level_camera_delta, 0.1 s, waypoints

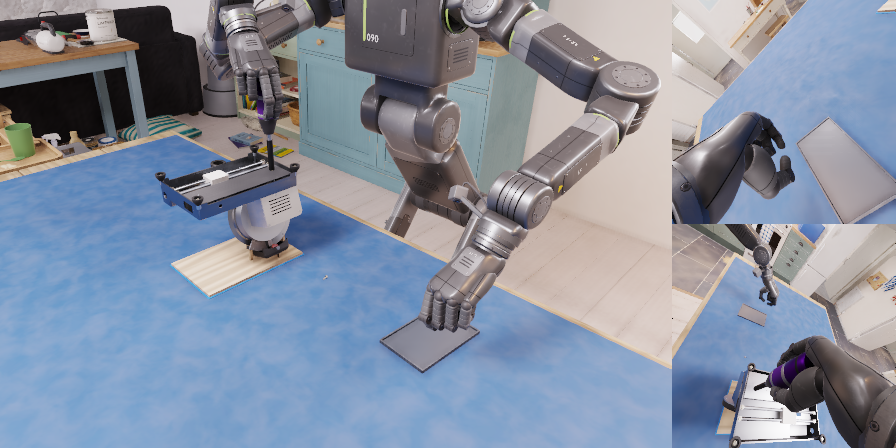R -129 310 998, 3 100 2, 42 0 -91, 28, tips 17 27 125, 24 70 125, 6 69 125, -10 43 56, -22 42 51. L 171 547 659, 0 100 0, 83 0 56, 4, tips 17 -33 106, 18 -60 108, 7 -43 74, -10 -40 66, -22 -40 59. Base. Camera 621, 0 49 87, 100 0 0

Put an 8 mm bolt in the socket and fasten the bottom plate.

R500491499500500500485t502533487i497484495m500483493r500500500l500500500 L499500500500500500499t500500500i500500500m500500500r500500500l500500500 B500500500
